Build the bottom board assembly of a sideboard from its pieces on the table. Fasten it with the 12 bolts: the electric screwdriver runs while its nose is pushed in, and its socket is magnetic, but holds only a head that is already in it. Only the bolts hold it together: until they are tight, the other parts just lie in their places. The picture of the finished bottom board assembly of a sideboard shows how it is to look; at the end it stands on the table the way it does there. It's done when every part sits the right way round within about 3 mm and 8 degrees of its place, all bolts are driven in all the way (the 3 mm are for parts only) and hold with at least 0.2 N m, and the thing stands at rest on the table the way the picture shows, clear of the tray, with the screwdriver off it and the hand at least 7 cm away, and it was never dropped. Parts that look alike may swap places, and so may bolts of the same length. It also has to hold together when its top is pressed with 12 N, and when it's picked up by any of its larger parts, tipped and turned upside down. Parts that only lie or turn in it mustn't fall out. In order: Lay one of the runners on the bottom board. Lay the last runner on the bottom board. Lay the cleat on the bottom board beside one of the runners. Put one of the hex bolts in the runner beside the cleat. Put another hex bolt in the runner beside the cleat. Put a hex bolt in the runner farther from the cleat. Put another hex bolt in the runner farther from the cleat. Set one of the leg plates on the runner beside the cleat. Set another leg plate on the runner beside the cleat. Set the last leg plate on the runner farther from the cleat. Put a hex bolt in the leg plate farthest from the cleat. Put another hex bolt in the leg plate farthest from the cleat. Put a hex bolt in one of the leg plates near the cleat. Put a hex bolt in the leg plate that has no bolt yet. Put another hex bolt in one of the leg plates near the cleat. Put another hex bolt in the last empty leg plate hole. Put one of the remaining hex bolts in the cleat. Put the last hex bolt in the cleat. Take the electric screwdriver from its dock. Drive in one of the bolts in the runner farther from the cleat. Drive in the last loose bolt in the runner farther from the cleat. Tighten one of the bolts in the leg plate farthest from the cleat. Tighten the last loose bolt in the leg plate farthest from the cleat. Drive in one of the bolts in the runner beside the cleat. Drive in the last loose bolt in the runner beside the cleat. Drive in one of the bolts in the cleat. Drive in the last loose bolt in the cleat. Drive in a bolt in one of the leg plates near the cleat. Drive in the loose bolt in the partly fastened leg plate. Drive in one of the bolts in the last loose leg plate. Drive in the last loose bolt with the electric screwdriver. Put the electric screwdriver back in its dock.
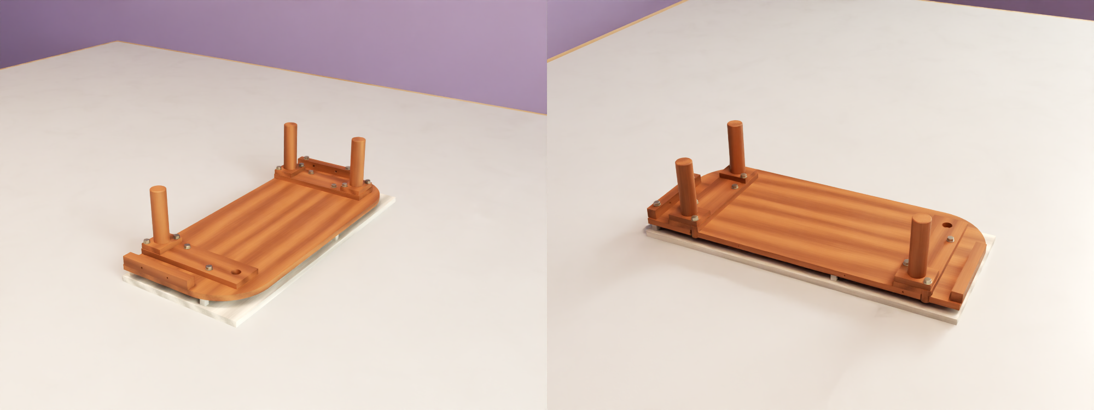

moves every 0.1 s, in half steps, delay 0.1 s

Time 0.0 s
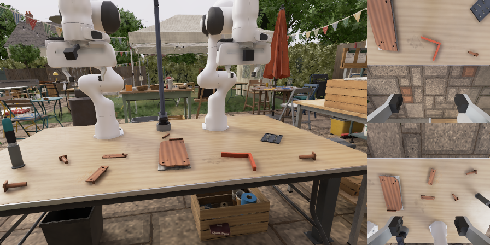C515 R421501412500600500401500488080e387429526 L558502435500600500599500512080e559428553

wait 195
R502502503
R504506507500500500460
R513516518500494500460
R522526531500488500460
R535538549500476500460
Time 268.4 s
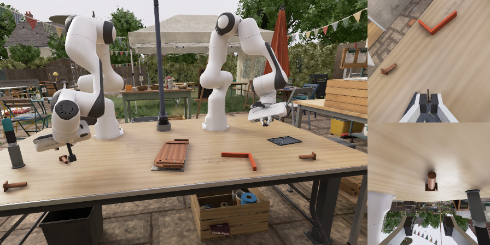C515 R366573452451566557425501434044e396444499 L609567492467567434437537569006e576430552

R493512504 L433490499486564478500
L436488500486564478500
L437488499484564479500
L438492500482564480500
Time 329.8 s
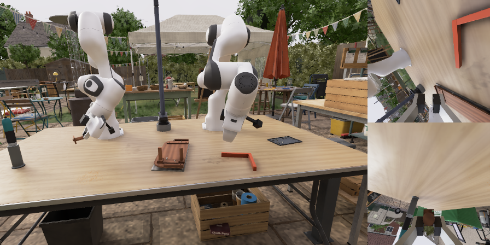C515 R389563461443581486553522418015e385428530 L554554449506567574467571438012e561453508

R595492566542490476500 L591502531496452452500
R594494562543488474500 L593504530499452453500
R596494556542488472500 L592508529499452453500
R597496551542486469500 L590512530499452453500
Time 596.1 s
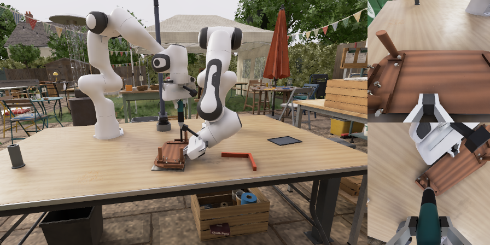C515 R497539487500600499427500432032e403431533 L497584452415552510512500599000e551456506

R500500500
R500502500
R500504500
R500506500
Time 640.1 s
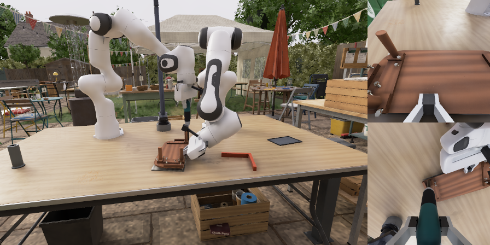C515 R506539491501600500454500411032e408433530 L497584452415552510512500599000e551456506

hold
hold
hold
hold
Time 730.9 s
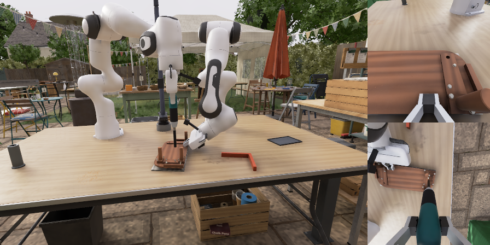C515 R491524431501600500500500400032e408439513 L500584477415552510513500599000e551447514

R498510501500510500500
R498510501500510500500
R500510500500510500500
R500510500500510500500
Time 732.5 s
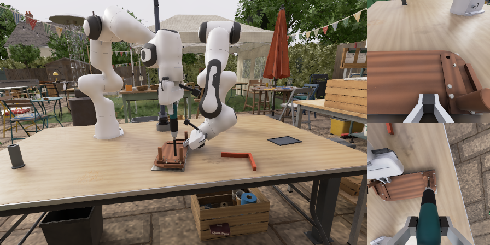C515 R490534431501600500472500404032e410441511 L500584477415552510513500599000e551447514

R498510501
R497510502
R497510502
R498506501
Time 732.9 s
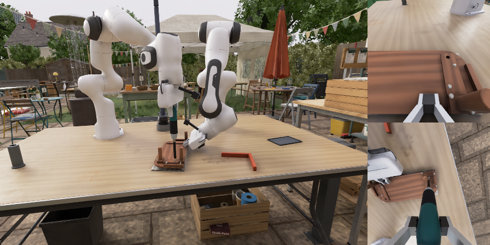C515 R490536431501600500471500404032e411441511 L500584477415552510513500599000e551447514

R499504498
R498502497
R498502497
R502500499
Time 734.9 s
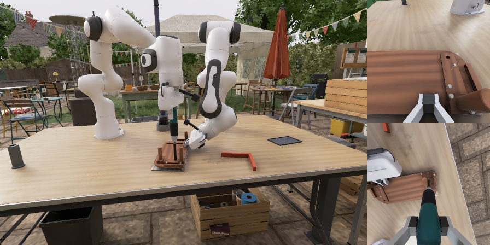C515 R490538431501600500471500404032e411442510 L500584477415552510513500599000e551447514

hold
hold
hold
R500500500
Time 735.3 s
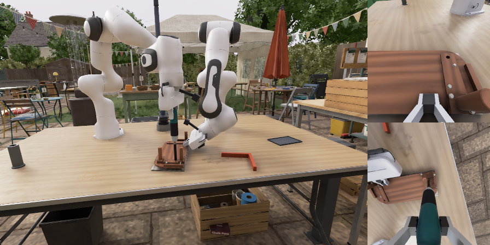C515 R490538431501600500471500404032e412442510 L500584477415552510513500599000e551447514

hold
hold
hold
hold
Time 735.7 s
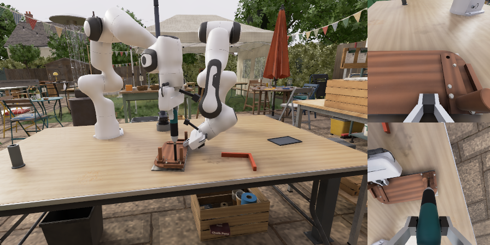C515 R490538431501600500471500404032e412442510 L500584477415552510513500599000e551447514

hold
hold
hold
hold
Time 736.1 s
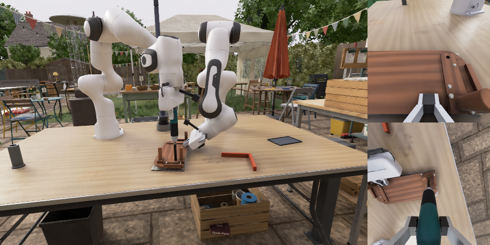C515 R490538431501600500471500404032e412442510 L500584477415552510513500599000e551447514

hold
hold
hold
hold
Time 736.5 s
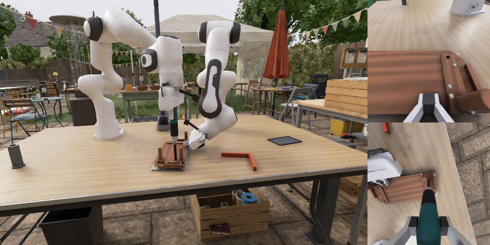C515 R490538431501600500471500404032e412442510 L500584477415552510513500599000e551447514

R502500499
R502502499
R500504500
R500506500
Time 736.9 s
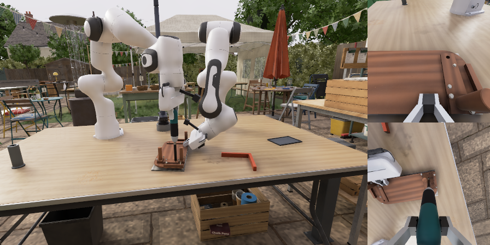C515 R491539431501600500471500404032e412443510 L500584477415552510513500599000e551447514

R500508500
R500510500
hold
hold
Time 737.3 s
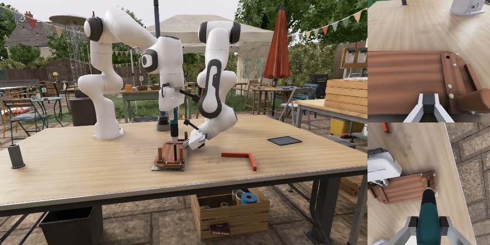C515 R491539431501600500471500404032e412443509 L500584477415552510513500599000e551447514

hold
hold
R500508500
hold
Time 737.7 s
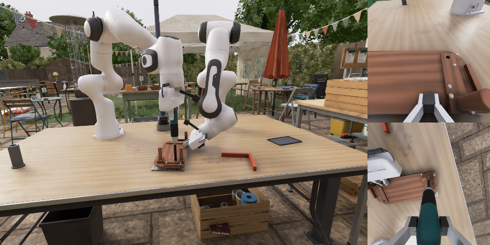C515 R491539431501600500471500404032e412443509 L500584477415552510513500599000e551447514

hold
R498510501
hold
hold
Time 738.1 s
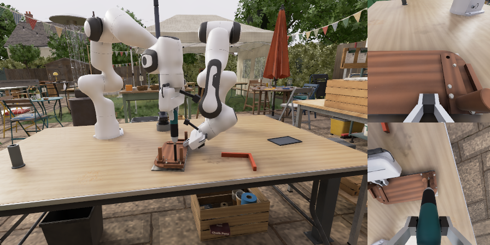C515 R490539431501600500471500404032e412443509 L500584477415552510513500599000e551447514

hold
hold
hold
hold
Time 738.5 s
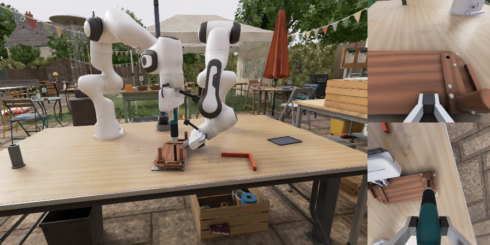C515 R490539431501600500471500404032e412443509 L500584477415552510513500599000e551447514

hold
hold
R500510500
hold
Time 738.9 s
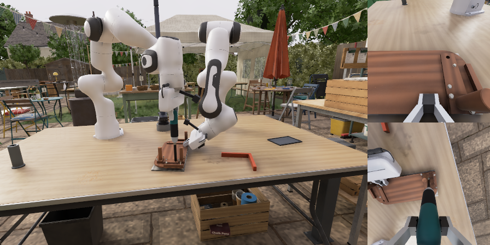C515 R490539431501600500471500404032e412443509 L500584477415552510513500599000e551447514

hold
hold
hold
R498510501
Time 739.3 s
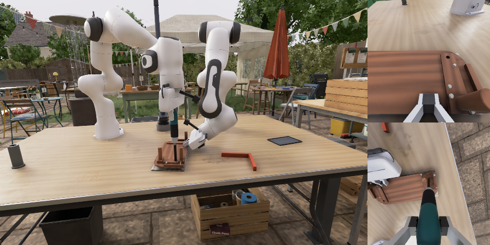C515 R491539431501600500471500404032e412443509 L500584477415552510513500599000e551447514

hold
hold
R500508500
hold
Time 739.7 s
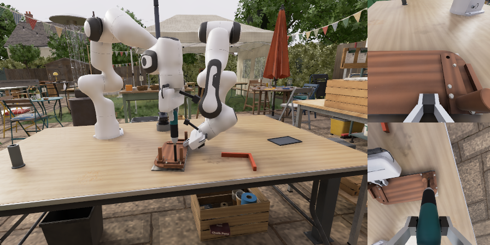C515 R490540431501600500471500404032e412443509 L500584477415552510513500599000e551447514

hold
hold
hold
R500510500
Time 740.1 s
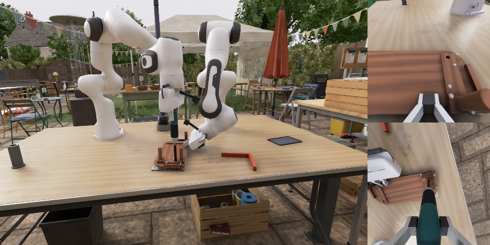C515 R490540431501600500471500404032e412443509 L500584477415552510513500599000e551447514

hold
hold
hold
hold
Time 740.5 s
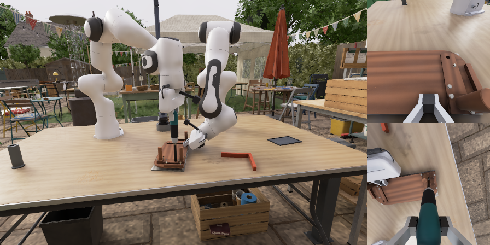C515 R491540431501600500471500404032e412443509 L500584477415552510513500599000e551447514

hold
hold
R500510500
hold
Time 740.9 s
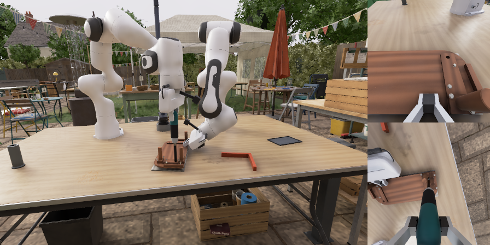C515 R491540431501600500471500404032e412443509 L500584477415552510513500599000e551447514

hold
hold
hold
R498510501
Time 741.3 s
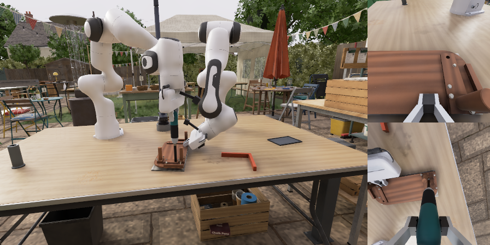C515 R491540431501600500471500404032e412443509 L500584477415552510513500599000e551447514

hold
hold
R500508500
hold
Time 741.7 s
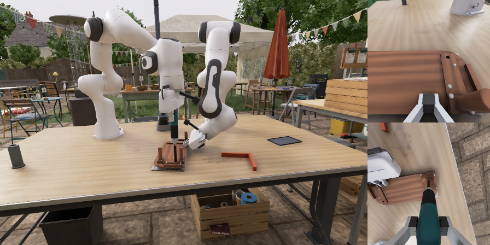C515 R490540431501600500471500404032e412443509 L500584477415552510513500599000e551447514

hold
R500510500
hold
hold
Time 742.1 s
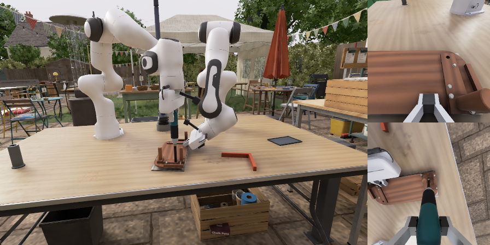C515 R491541431501600500471500404032e412443509 L500584477415552510513500599000e551447514

hold
hold
hold
hold
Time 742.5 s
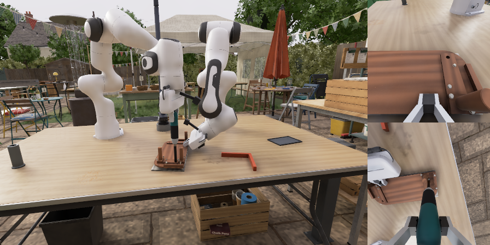C515 R491541431501600500472500404032e412443509 L500584477415552510513501599000e551447514

hold
hold
hold
hold
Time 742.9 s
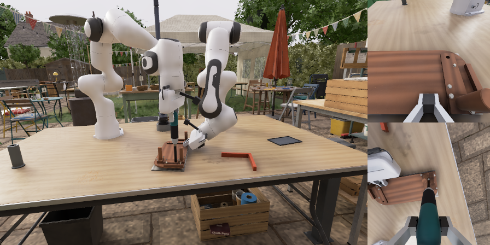C515 R491541431501600500471500404032e412443509 L500584477415552510513500599000e551447514

hold
hold
hold
hold
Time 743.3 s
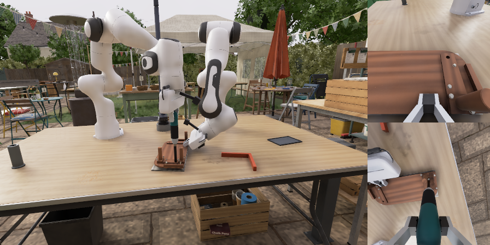C515 R491541431501600500471500404032e412443509 L500584477415552510513500599000e551447514

hold
hold
hold
hold
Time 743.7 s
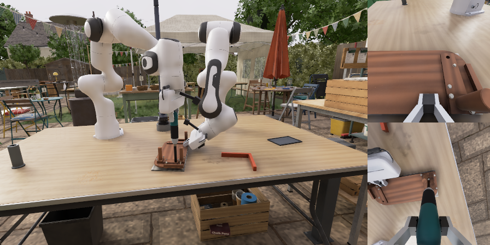C515 R491541431501600500471500404032e412443509 L500584477415552510513500599000e551447514

hold
hold
hold
hold
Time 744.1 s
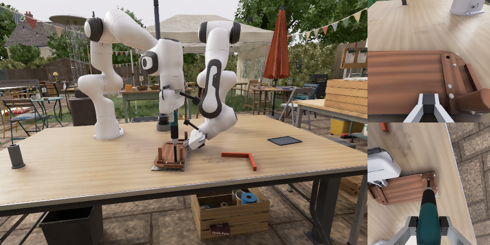C515 R491541431501600500471500404032e412443509 L500584477415552510513500599000e551447514

hold
hold
hold
hold
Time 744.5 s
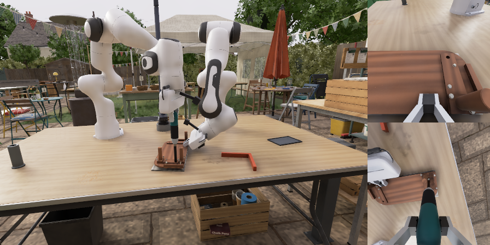C515 R491541431501600500471500404032e412443509 L500584477415552510513500599000e551447514

hold
hold
hold
hold
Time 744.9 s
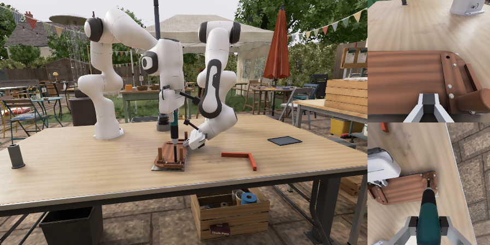C515 R491541431501600500471500404032e412443509 L500584477415552510513500599000e551447514

hold
hold
hold
hold
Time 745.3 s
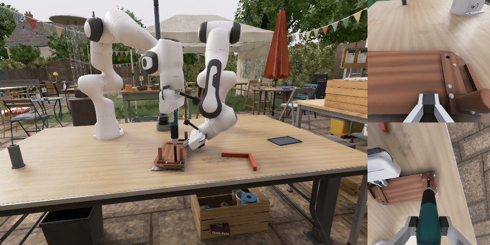C515 R491541431501600500471500404032e412443509 L500584477415552510513500599000e551447514

hold
hold
hold
hold
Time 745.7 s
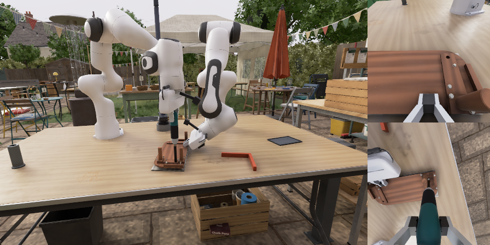C515 R491541431501600500471500404032e412443509 L500584477415552510513500599000e551447514

hold
hold
hold
hold
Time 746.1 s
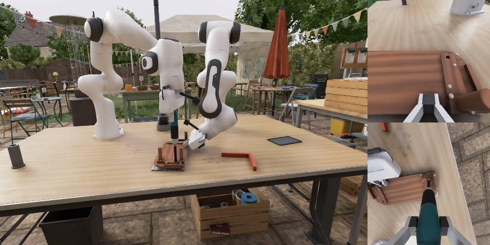C515 R491541431501600500471500404032e412443509 L500584477415552510513500599000e551447514

hold
hold
hold
hold
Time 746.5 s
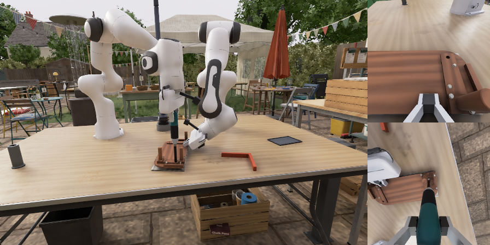C515 R491541431501600500471500404032e412443509 L500584477415552510513500599000e551447514

hold
hold
hold
R500504500
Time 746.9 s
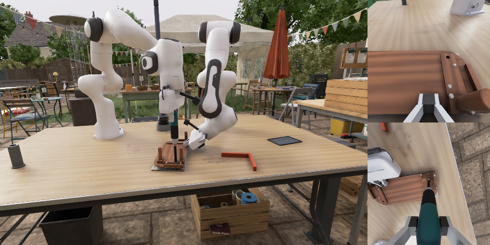C515 R491541431501600500471500404032e412443509 L500584477415552510513500599000e551447514

R498500501
R498492501
R498482501
R502464499500498500500
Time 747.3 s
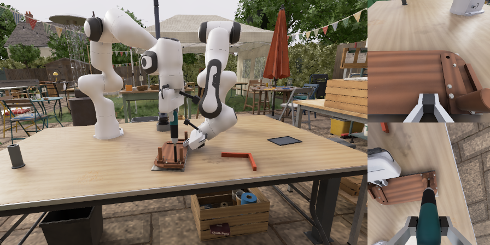C515 R490540431501600500471500404032e412443509 L500584477415552510513500599000e551447514

R503448498500492500500
R502448499500482500500
R500450500501476502500
R500448500500470500500
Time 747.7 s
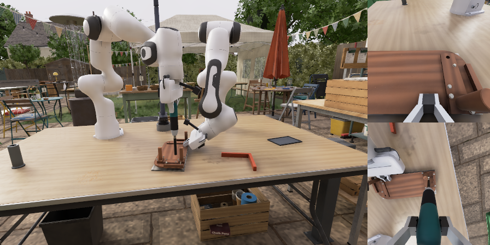C515 R491531431501600500480500402032e410441511 L500584477415552510513500599000e551447514

R496452497500468500500
R487460493500472500500
R477474488500478500500
R465490478500486500500
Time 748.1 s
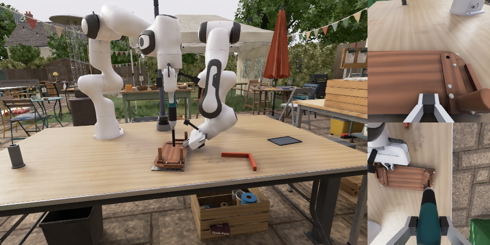C515 R489522430501600500501500400032e408439513 L500584477415552510513500599000e551447514

R456506474
R463510479
R479504487
hold
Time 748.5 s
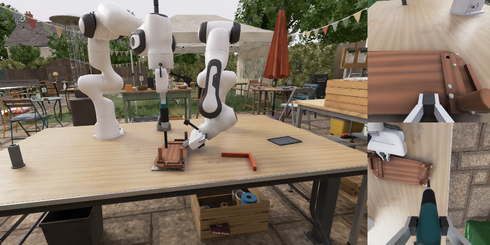C515 R482523426501600500505500400032e405438513 L500584477415552510513501599000e551447514

hold
hold
hold
hold
